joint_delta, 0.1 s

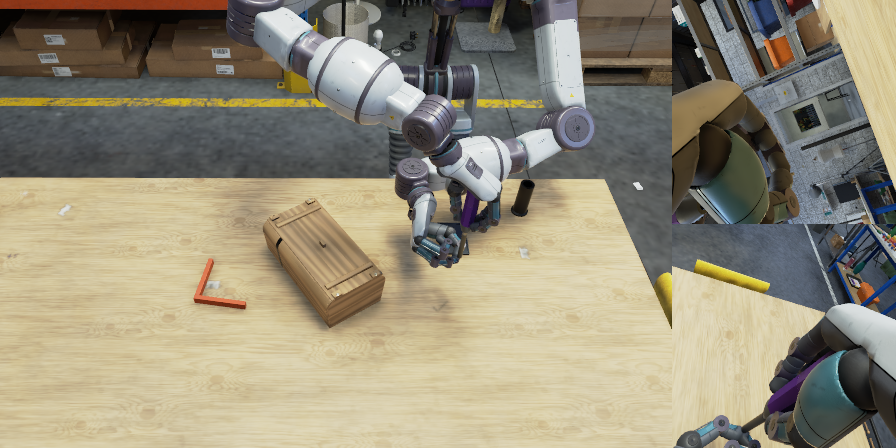R joints 101 39 -103 97 96 -43 -8, 698 -37 325, -1 -2 -100, 46 89 -3, 20, tips 22 37 154, 33 77 155, 9 77 154. L joints 48 13 -78 91 -47 -87 12, 703 -35 194, 63 76 -12, -77 62 -14, 0, tips 26 -50 133, 28 -64 136, 9 -55 83. Torso joints 566. Base. Camera 1587 -331 1260, -68 1 -73, 1 100 1

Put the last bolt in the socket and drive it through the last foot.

R497500498501497503501485t500510498i499495498m500495498 L500500501502501499499500t499497499i501503498m500500499
